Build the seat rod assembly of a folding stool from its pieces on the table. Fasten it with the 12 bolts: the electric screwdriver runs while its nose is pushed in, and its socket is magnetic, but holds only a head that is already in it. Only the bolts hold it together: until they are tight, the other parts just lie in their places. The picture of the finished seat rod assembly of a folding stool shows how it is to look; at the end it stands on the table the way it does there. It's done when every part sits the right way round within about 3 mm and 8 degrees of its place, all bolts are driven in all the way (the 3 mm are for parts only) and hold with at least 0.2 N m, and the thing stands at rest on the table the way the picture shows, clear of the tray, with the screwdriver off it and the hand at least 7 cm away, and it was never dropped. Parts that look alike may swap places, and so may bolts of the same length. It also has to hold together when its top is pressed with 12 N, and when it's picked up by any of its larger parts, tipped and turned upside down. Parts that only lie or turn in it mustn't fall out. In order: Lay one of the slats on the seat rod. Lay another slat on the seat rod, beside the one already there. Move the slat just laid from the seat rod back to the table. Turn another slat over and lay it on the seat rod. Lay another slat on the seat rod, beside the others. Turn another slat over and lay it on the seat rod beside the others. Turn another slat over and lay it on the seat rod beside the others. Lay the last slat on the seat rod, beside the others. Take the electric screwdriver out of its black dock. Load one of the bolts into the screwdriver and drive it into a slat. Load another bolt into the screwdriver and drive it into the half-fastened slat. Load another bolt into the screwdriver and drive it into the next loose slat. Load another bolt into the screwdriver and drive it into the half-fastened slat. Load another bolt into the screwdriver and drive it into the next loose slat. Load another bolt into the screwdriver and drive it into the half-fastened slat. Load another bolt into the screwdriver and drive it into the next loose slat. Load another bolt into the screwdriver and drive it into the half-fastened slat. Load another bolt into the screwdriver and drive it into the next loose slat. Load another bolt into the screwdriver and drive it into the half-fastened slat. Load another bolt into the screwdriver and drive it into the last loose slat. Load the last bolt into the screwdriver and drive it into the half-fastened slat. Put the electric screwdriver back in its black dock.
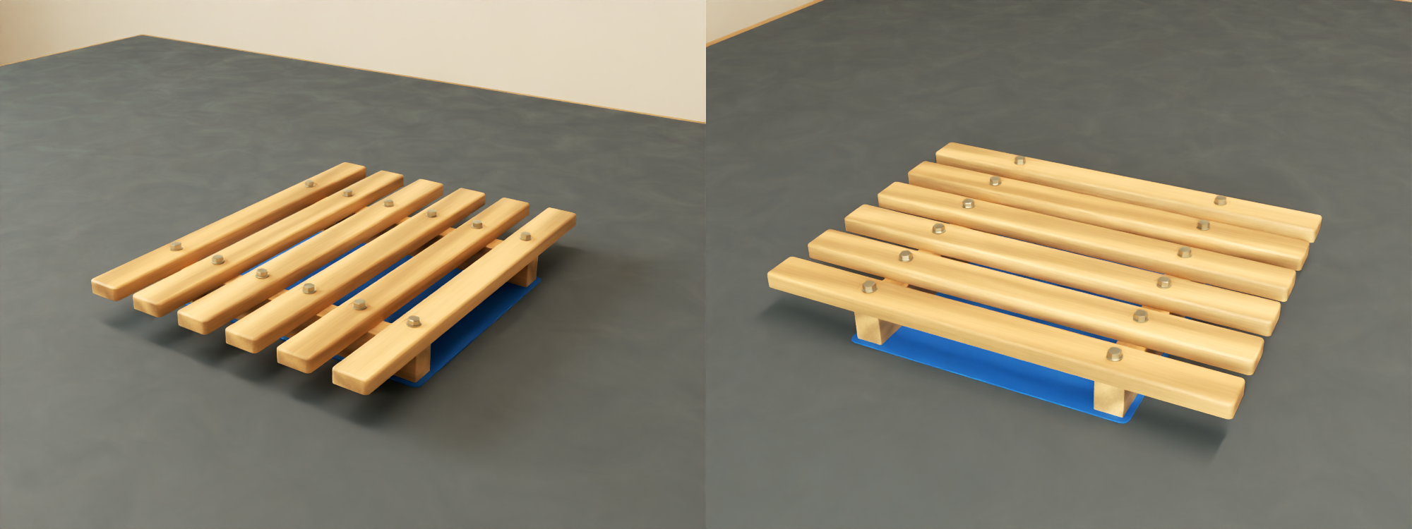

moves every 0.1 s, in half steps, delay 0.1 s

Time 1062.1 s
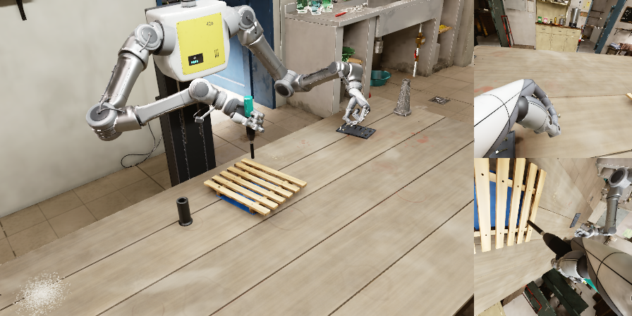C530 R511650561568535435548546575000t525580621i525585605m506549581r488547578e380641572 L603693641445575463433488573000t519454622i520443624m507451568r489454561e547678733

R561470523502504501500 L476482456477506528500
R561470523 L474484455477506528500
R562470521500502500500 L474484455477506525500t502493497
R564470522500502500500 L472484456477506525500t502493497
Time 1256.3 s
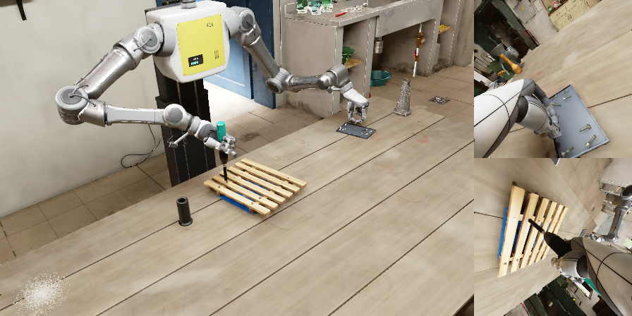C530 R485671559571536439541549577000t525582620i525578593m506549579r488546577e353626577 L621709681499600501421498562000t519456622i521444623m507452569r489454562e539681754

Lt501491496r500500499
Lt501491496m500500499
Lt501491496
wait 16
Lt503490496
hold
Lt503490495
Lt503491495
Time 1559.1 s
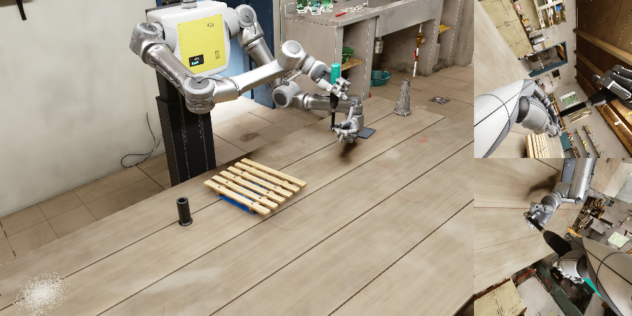C530 R580635580549532419566548558000t525583620i525578591m506549578r488546576e459624580 L575676594413472459457501590000t519456622i520443623m507451567r489454561e542677698

R496498507 Lt499490495
R494498506 Lt499490495
R492498505 Lt499490495
R492496502 Lt499490495
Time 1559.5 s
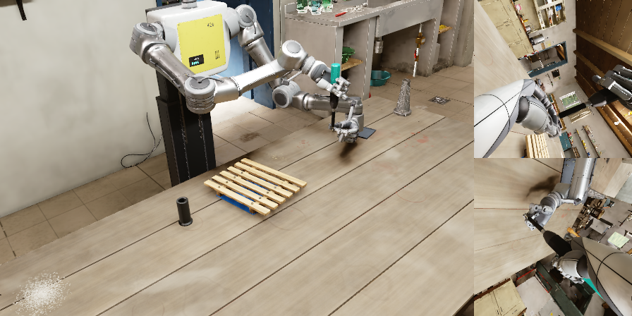C530 R580635581549532419566548558000t525583620i525578591m506549578r488546576e460624580 L575676594413472459457501590000t519456622i520443623m507451567r489454561e542677698

R491494499 Lt499490495
R492494497 L497498501t499490495
R496494495 Lt499490495
R498494496 Lt499490495
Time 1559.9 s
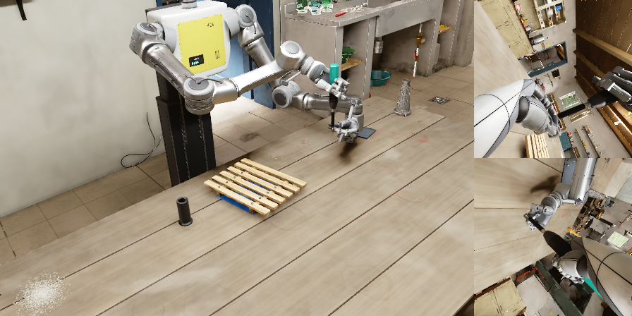C530 R580635580549531419566548558000t525583619i525578591m506549578r488546576e459625580 L574676594413472459457501590000t519456622i520443623m507451567r489454561e542677698

R499496497 Lt499490495
R500496500 Lt499490495
R500494504 Lt499490495
R498494506 Lt499490495
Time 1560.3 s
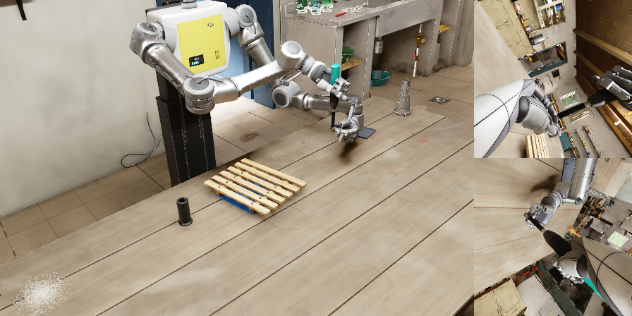C530 R580635580549531419566548558000t525583619i525578590m506549578r488546576e459624580 L575676594413472459457501590000t519456622i519443623m507451567r489454561e542677698

R495496504 Lt499490495
R493496503503498499500 Lt499490495
R494496501503494499500 Lt499490495
R497496501502492501500m499500496 Lt499490495
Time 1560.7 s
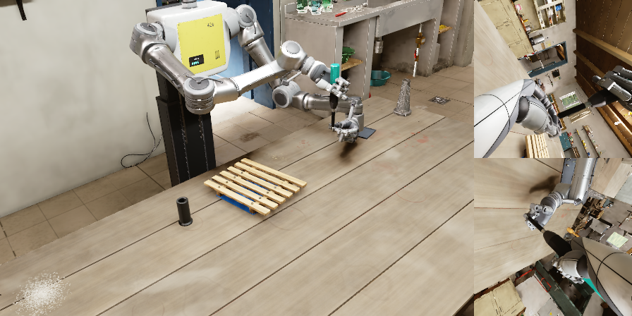C530 R580635581550531419565548559000t525583619i525578590m506549578r488546576e459625580 L575676594413472459457501590000t519456622i519443623m507451567r489454561e542677698

R500496500502488501500 Lt499490495
R503496499502486501500 Lt499490495
R503496502502486501500 Lt499490495
Lt499490495
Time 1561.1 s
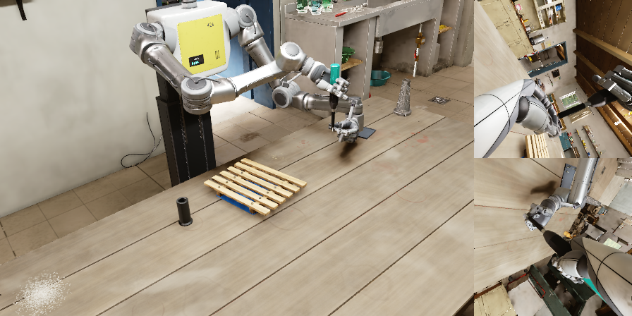C530 R582635581557531424560548564000t525583619i525578590m506549578r488546576e457624578 L575676594413472459457501590000t519456622i519443623m507451567r489454561e542677698

R493496500502506501500 Lt499490495
R488496500502518501500 Lt499490495
R486496500502524501500 Lt499490495
R486498500502526501500 Lt499490495
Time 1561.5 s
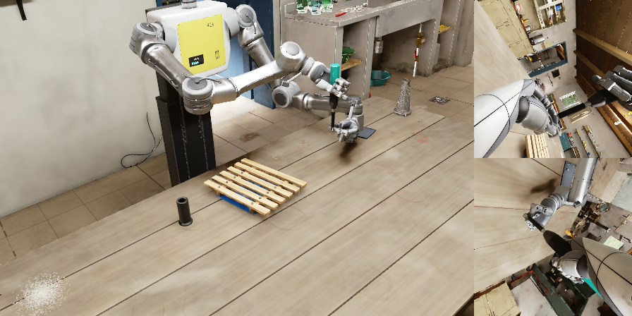C530 R581635580552531420564548560000t525583619i525578590m506549578r488546576e458624579 L575676594413472459457501590000t519456622i519443623m507451567r489454561e542677698

R486498500502526501500 Lt499490495
R490498501502518501500 Lt499490495
R497496501500502500500 Lt499490495
R500496500500490500500 Lt499490495
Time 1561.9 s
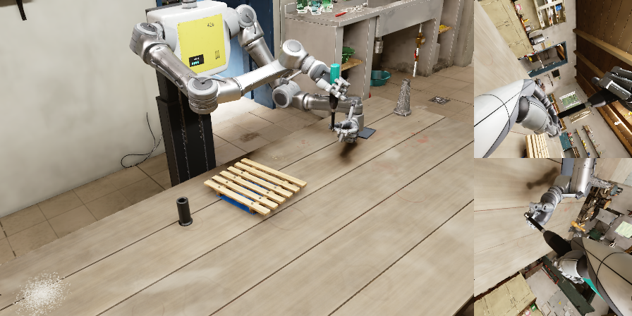C530 R578635580539531414572548550000t525583619i525578590m506549578r488546576e462626582 L575676594413472459457501590000t519456622i519443624m507451567r489454561e542677698

R499496502502492501500 Lt499491495
R497496501 Lt499490495
Lt499490495
Lt499490495
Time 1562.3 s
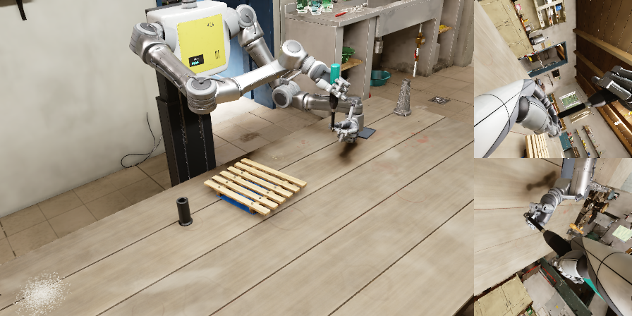C530 R579635580543531415570548553000t525583619i525578590m506549578r488546576e461625581 L575676594413472459457501590000t519456622i519443623m507451567r489454561e542677698

Lt499490495
Lt499490495
Lt499490495
Lt499490495
Lt499490495
Lt499490495
Lt499490495
Lt499490495
Lt499490495
Lt499490495
Lt499491495
Lt499491495
Lt499490495
Lt499490495
Lt499490495
Lt499490495
Lt499490495
Lt499490495
Lt499490495
Lt499490495
Lt499490495
Lt499490496
Lt499490496
Lt499491495
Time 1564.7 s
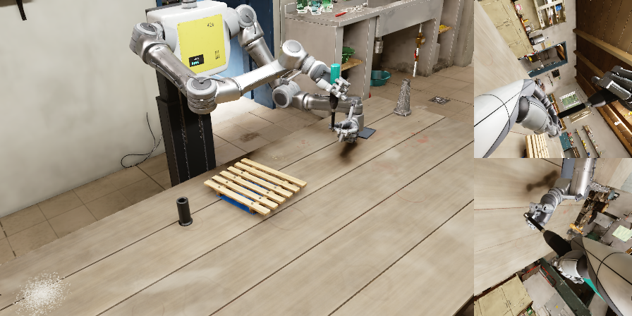C530 R579635580543531415570548553000t525583619i525578590m506549578r488546576e461625581 L575676594413472459457501590000t519456622i519443623m507451567r489454561e542677698

Lt499491495i502508496
Lt499491495
Lt499491496
Lt499491496
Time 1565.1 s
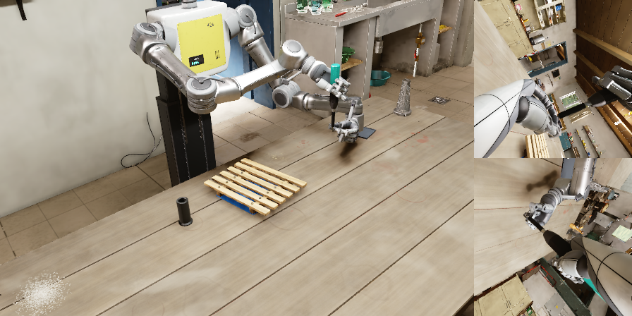C530 R579635580543532415570548553000t525583619i525578590m506549578r488546576e461625581 L575676594413472459457501590000t519456622i521443624m507451567r489454561e542677698

Lt499491496
Lt499491495
Lt499491495
Lt499491496
Lt499491496
Lt499490496
Lt499490496
Lt499491496
Lt499491495
Lt499491495
Lt499491496
Lt499491496
Lt499491496
Lt499491496
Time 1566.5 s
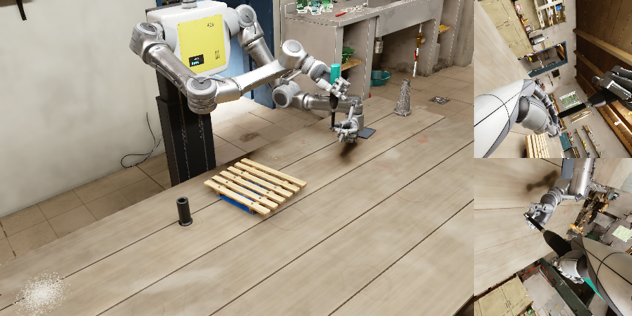C530 R579635580543532415570548553000t525583619i525578590m506549578r488546576e461625581 L575676594413472459457501590000t519456622i521443624m507451567r489454561e542677698

Lt499491496
Lt500491496
Lt500491496
Lt500491496
Lt500491496
Lt500491496
Lt500491496
Lt500491496
Lt500491496
Lt500491496
Lt500491496
Lt500491496
Lt500491496
Lt500491496
Lt500491496
Lt500491496
Lt500491496
Lt500491496
Lt500491496
Lt500491496
Lt501491496
Lt501491496
Lt501491496
Lt501491496
Lt501491496
Lt501491496
Lt501491496
Lt501491496
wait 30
Lt503491496
L497498501t501495498i500504498
L499500502t500501500i500501500
Li500499500
L499500502t500501500
L499502502
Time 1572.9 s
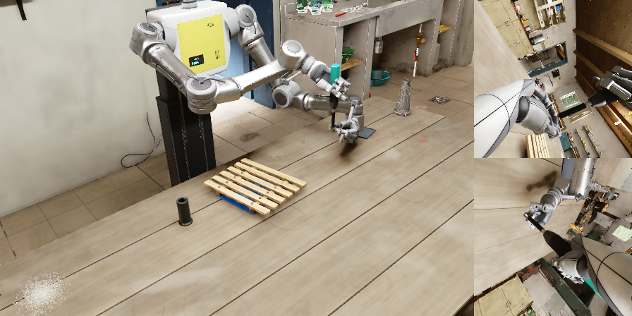C530 R579635580543531415570548553000t525583619i525578590m506549578r488546576e461625581 L575676594413472459457501590000t518457622i520443624m507451567r489454561e543677698

L501502503
L501500503t499504500i499496500m500501505r500502504
Lt499507500i499492500m500502508r500501506
Lt499507500i498493500m499501509r500501506
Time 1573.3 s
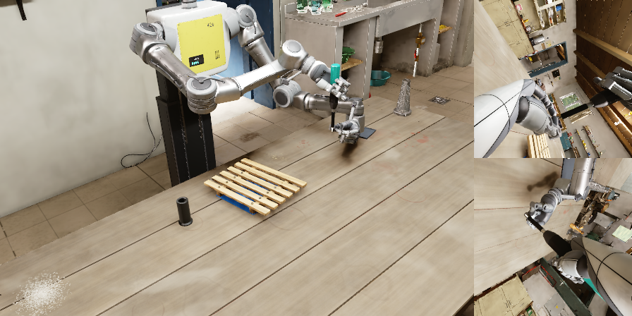C530 R579635580543531415570548553000t525583619i525578590m505549578r488546576e461625581 L576677594413472459457501590000t518459622i520440624m507452570r489455563e543676698

Lm499501507r500501506
Lm499500505r500501505
Lr500501504
Lm500500502
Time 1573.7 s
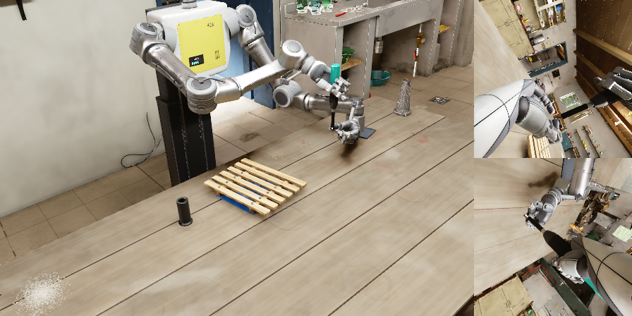C530 R579635580543531415570548553000t525583619i525578590m505549578r488546576e461625581 L576677594413472459457501590004t517464622i519434624m507453578r489456569e543676698

hold
hold
hold
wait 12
R493496500 L507500504
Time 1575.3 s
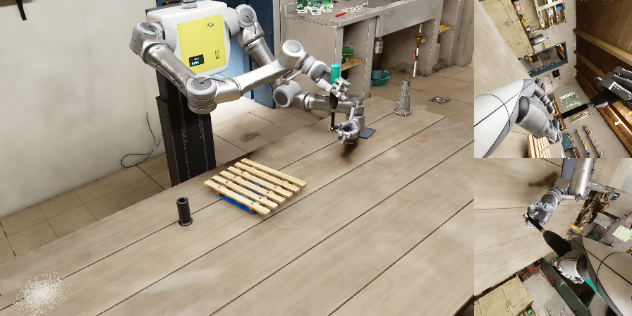C530 R579635580543531415570548553000t525583619i525578590m505549578r488546576e461625581 L576677594413472459457501590004t517464622i518434624m507454580r489456571e543676698

R488494500 L519504512
R484492495 L533510526503498495500t500496500i500504500
R479490491 L543514544510496488500t500497499i500503499r500500499
R474492488 L538512560517496480500t501494498i501506497m500499498r500500497
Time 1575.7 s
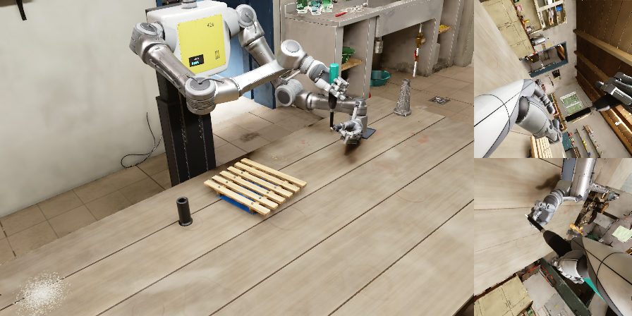C530 R578635580543531415570548553000t525583619i525578590m505549578r488546576e460625580 L579678596413472459457501590004t517464622i518434624m507454580r489456571e546675698

R468494487500498500500 L524508566521494475500t501491497i502509496m500500496
R461500482500494500500 L515506565523492475500t501491497i502509496r500500497
R459508478503492499500 L512506562523492475500t500494498i501506498m500500497r500500497
R459514478503492499500 L513504561523494475500t499505502i499496503m500500502r500500503
